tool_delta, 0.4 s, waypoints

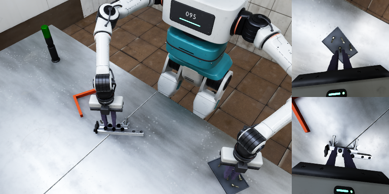R -151 926 632, 0 100 0, 100 0 -6, 26. L 327 925 394, 0 100 1, 99 0 -16, 16. Base. Camera 1723, 1 76 65, 100 -1 0

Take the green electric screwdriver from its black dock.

R519489450499500500531 L501500499500500499500 B500500500
